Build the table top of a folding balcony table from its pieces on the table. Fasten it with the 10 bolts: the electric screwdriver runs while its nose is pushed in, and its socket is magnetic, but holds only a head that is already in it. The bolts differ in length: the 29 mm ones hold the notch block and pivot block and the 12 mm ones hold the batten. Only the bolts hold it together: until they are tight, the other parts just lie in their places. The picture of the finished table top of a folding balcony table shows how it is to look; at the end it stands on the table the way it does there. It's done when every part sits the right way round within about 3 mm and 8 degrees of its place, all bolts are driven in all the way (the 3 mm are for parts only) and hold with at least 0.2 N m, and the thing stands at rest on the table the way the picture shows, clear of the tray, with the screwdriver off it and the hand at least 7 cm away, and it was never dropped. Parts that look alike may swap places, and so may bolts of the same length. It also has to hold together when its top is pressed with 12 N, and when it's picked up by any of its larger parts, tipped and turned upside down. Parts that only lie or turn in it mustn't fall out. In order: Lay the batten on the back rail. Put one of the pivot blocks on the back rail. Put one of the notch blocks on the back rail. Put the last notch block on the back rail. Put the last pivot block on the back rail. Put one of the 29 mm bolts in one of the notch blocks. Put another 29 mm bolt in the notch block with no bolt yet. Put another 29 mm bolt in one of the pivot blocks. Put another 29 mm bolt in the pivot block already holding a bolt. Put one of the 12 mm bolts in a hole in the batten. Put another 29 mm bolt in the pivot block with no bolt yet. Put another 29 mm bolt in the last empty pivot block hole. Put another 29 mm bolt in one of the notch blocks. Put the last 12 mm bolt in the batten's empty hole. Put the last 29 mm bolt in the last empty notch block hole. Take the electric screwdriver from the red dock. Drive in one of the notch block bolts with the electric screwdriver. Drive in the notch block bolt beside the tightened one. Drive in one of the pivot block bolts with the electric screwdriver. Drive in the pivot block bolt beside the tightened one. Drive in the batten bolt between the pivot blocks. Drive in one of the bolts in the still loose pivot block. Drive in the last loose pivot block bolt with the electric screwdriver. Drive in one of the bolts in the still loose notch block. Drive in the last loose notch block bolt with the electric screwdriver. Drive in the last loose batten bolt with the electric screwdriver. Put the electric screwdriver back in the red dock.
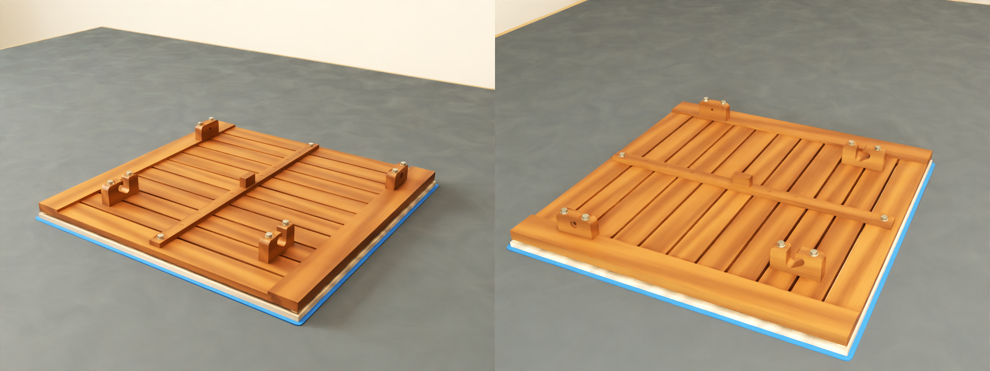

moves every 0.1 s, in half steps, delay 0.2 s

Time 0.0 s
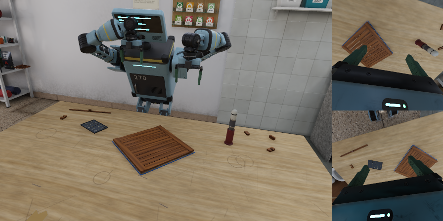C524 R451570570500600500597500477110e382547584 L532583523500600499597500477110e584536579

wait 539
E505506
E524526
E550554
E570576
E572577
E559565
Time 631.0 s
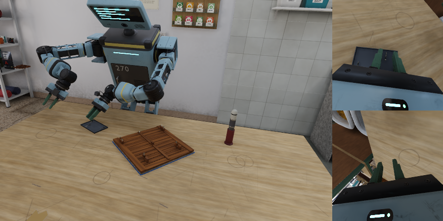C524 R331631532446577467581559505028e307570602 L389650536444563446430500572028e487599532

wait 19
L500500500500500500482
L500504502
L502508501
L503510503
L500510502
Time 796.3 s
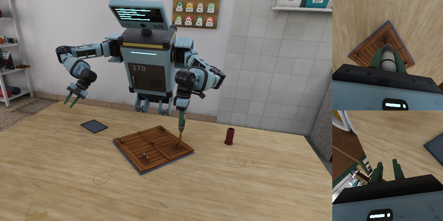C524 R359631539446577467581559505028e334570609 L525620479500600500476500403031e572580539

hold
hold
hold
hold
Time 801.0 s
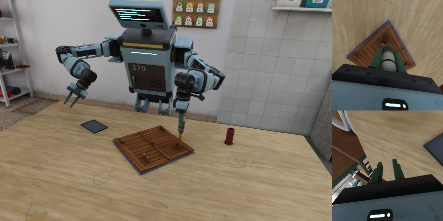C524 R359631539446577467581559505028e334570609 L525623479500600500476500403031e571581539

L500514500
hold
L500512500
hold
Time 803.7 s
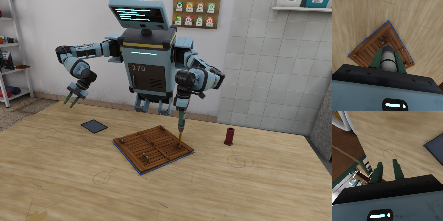C524 R359631539445577467581559505028e334570609 L525620479500600500476500403031e571580539

hold
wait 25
L499490502
L495480505
L487482515
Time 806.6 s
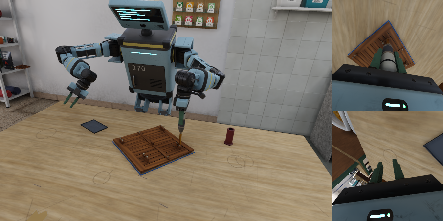C524 R359631539445577467581559505028e334570609 L525620479500600500476500403031e571580539

L480492526
L481498525
L486498518
L492498510
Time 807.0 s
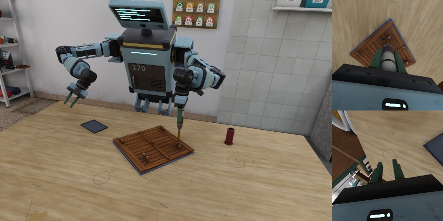C524 R359631539446577467581559505028e334570609 L522617483500600499476499403031e572580539

hold
hold
hold
hold
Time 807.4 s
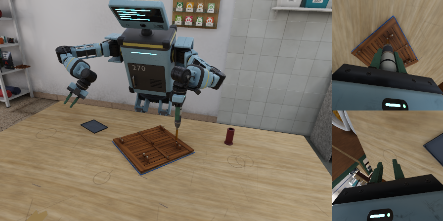C524 R359631539446577467581559505028e334570609 L521617485500600500476500403031e572581539

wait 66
L502502500
L504506501
L504508501
L502506500
L500506500
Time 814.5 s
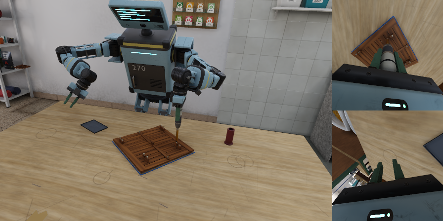C524 R359631539446577467581559505028e334570609 L521619485500600500476500403031e572581539

L499506502
L500506502
hold
L500498500
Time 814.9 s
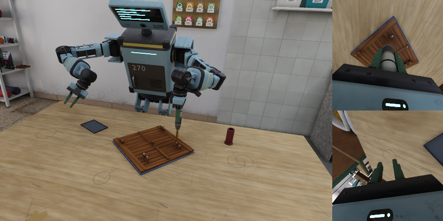C524 R359631539446577467581559505028e334570609 L521620485500600500476500403031e572582540

hold
hold
hold
hold
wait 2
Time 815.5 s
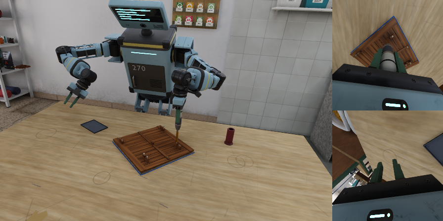C524 R359631539445577467581559505028e334570609 L521621485500600500476500403031e572582540

hold
hold
hold
L500498500
L500496500
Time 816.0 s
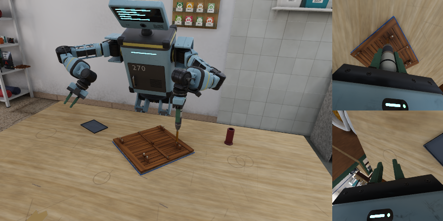C524 R359631539445577467581559505028e334570609 L521620485500600500476500403031e572582540

hold
hold
L500500500
L500502498
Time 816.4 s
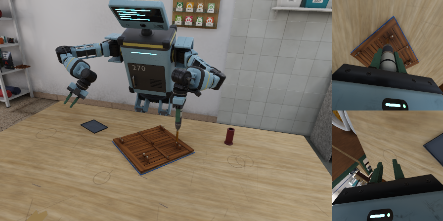C524 R359631539445577467581559505028e334570609 L521620485500600500476500403031e572582540

L500504498
L500498500
hold
hold
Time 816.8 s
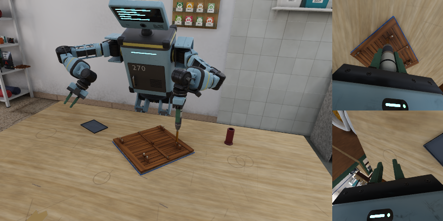C524 R359631539446577467581559505028e334570609 L521620484500600500476500403031e572582539

hold
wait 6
L500496498
hold
L500496500
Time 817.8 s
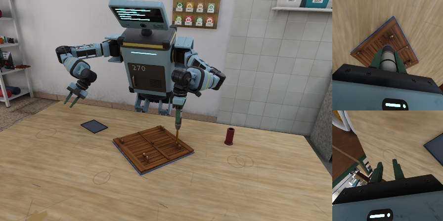C524 R359631539446577467581559505028e334570609 L521620485500600500476500403031e572582540

L499498502
hold
L499502502
L498502500
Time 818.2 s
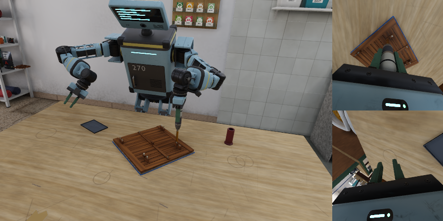C524 R359631539445577467581559505028e334570609 L521620485500600500476500403031e572582539

L500502498
L500498500
hold
hold
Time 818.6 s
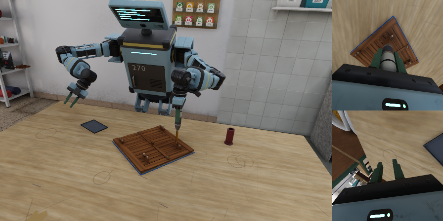C524 R359631539446577467581559505028e334570609 L521620485500600500476500403031e572582539

hold
hold
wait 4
L500498498
L500496498
